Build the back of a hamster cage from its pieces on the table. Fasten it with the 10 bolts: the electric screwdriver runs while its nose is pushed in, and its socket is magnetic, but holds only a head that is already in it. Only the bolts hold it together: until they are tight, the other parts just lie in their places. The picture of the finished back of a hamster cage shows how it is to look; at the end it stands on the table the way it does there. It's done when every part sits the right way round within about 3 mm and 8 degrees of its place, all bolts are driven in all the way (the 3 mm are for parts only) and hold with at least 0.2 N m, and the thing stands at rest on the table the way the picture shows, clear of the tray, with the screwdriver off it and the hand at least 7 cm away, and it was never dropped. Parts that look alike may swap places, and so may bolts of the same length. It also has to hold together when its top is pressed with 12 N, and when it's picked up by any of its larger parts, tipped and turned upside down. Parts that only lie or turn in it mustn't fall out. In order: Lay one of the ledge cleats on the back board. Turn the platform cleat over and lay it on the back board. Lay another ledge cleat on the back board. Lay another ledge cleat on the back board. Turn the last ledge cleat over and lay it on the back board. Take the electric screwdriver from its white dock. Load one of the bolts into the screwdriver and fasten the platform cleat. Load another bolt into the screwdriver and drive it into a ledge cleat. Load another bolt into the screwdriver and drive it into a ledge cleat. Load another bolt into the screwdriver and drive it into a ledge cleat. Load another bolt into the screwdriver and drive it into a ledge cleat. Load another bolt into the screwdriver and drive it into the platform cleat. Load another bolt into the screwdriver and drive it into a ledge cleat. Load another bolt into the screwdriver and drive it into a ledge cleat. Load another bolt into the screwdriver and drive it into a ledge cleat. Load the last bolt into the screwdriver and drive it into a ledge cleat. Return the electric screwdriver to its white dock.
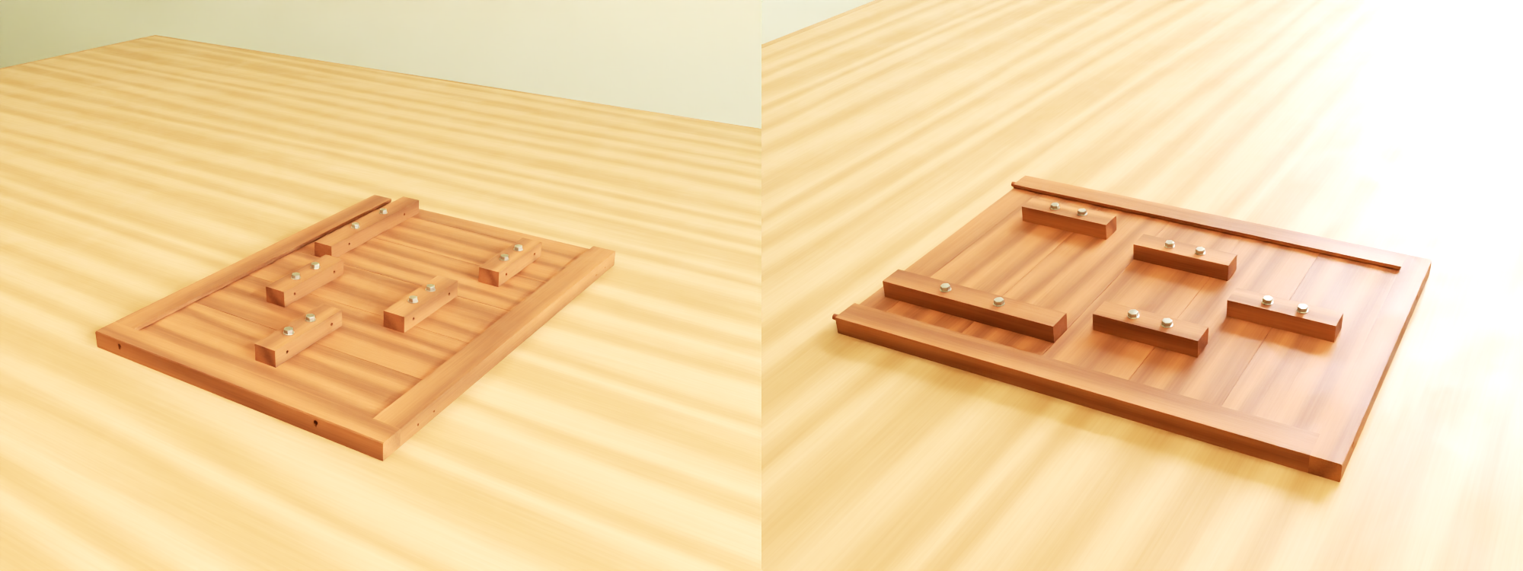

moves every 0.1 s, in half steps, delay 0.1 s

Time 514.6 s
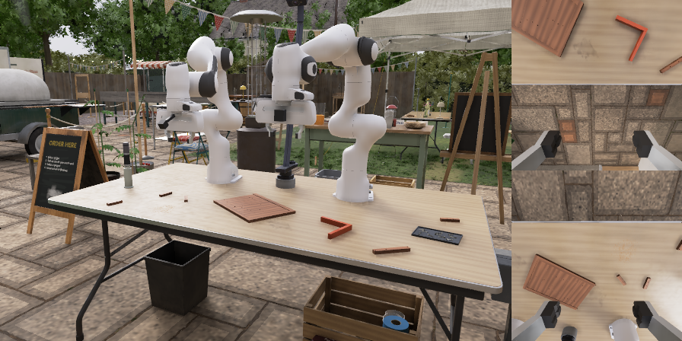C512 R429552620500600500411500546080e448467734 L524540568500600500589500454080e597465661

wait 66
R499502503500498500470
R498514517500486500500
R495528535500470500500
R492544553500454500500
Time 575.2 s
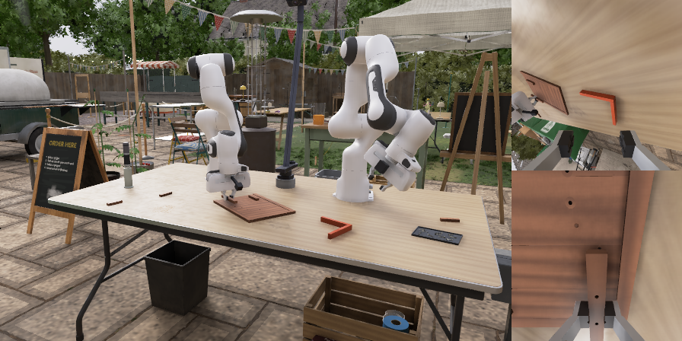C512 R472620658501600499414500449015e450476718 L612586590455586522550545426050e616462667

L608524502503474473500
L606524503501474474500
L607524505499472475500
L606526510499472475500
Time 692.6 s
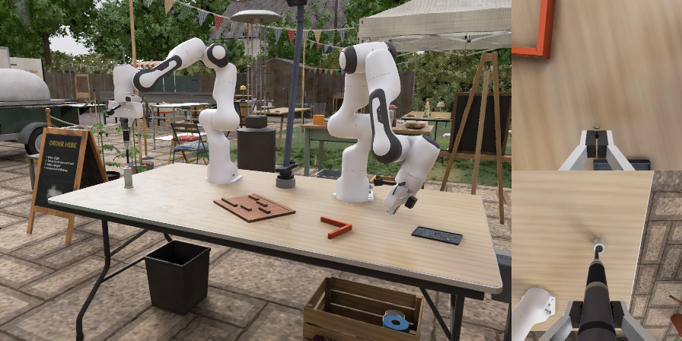C512 R343547732500600499411500546030e450462776 L620611584464591518564510576002e610471643

R591486438502504499500 L395482538523494535500
R596490438500504500500 L398482539523492535500
R594490439499504498500 L399482538524492533500
R591490442499504498500 L400484539524494533500
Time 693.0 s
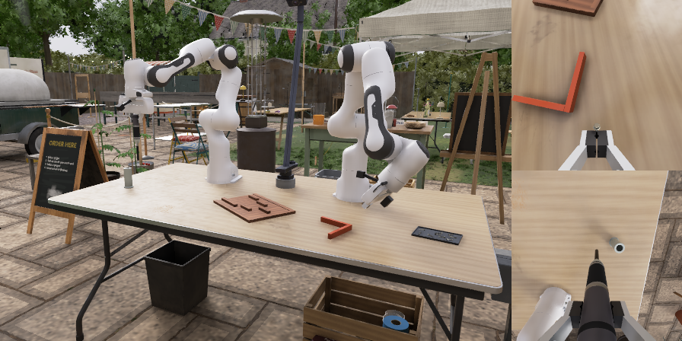C512 R363542719499600500413499550030e462464785 L595606593440574530556512582002e608470644

R591490442499504498500 L400486539525496534500
R594488443500504500500 L401486537525494534500
R594486443499504498500 L402484534525496532500
R593484441499504498500 L402484531525496532500
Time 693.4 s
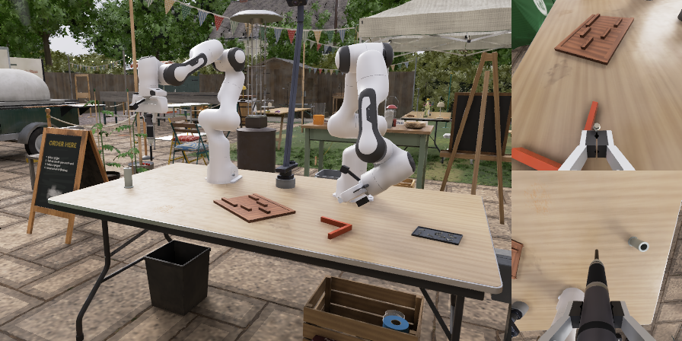C512 R380540709499600500415499553030e467465789 L577603600426556538552511585002e606472642

R593486441499504498500 L402486531526496533500
R593488441500504500500 L402488534526496533500
R594488443500504500500 L398486536525496532500
R596488442499504498500 L397486534525496532500
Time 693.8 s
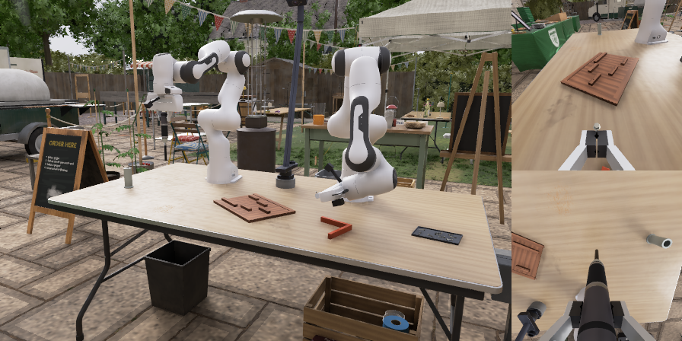C512 R402538695499600500417499556030e471468793 L553600607415527545547505588002e600478635

R597490439499504498500 L406486534522498526500
R596490438499504498500 L420488533517498520500
R594490439499504498500 L439488526510498513500
R596490438499504498500 L458492520
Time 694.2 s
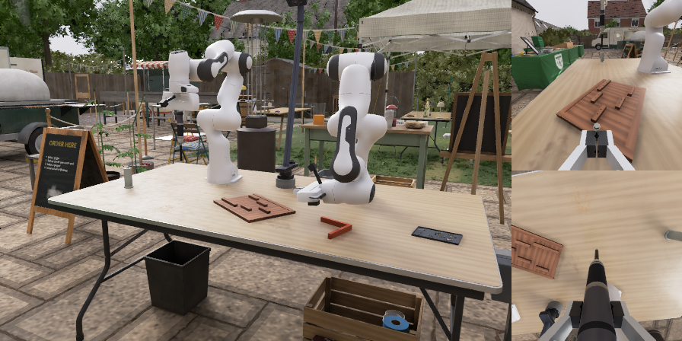C512 R423536683499600500419499559030e471467792 L535597614411506546546501589002e595482631

R594494439499504498500 L480496509
R589496439499504498500 L491498505
R588496440499504498500
R592494440499504498500
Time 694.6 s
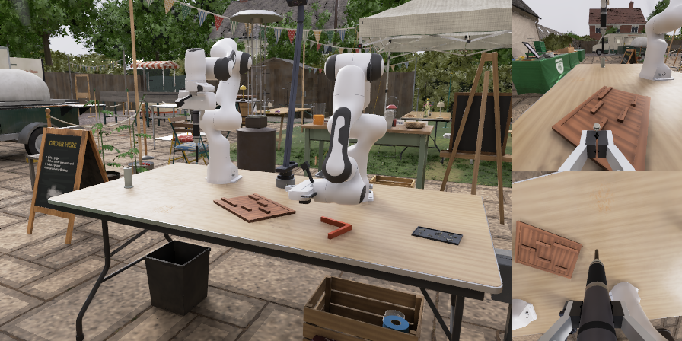C512 R442535671499600500422500562030e469465786 L531596616411504545545501589002e594481632

R597494439500504500500
R596496438500504500500
R593496437499504498500
R593496437499504498500
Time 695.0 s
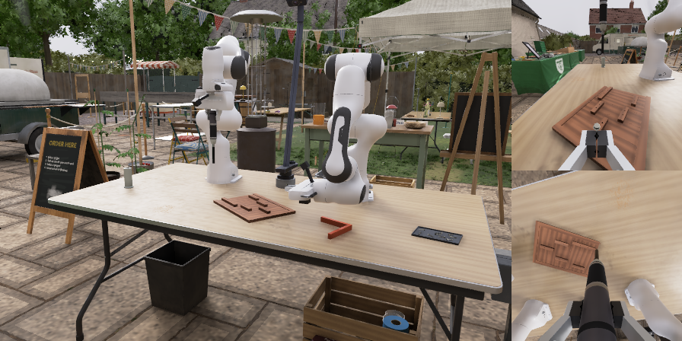C512 R462534659499600500424499565030e467462775 L531596616411504545545501589002e594482632

R595496436499506498500
R596500438499506498500
R595502440499504498500
R595504440499504498500
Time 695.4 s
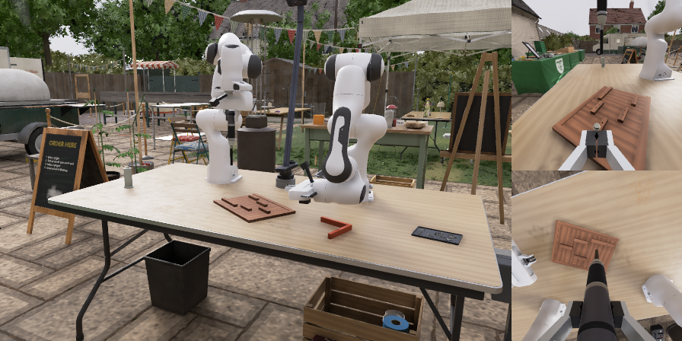C512 R479534647499600500427499568030e465461764 L531596616411504545545501589002e594482632

R594502439499506498500
R595502440499506498500
R592500440497504499500
R589500439497504499500
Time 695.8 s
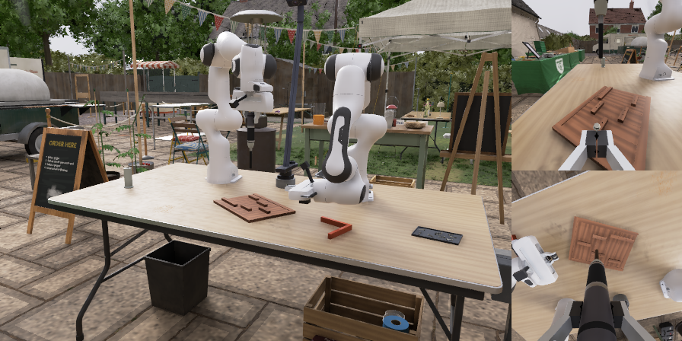C512 R502535634499600500430499572030e460464742 L531596616411504545545501589002e594481632

R588502440499504498500
R590502441499504498500
R583504445499506498500
R576506451
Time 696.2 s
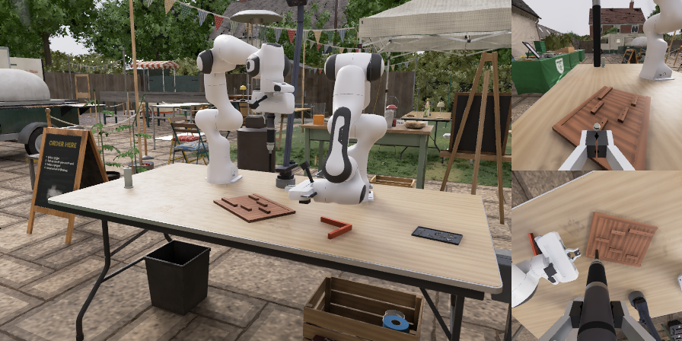C512 R521535621499600500433499574030e461474722 L531596616411505545545501589002e594482632

R554514466499502498500
R529520483
R508516493
R502508499
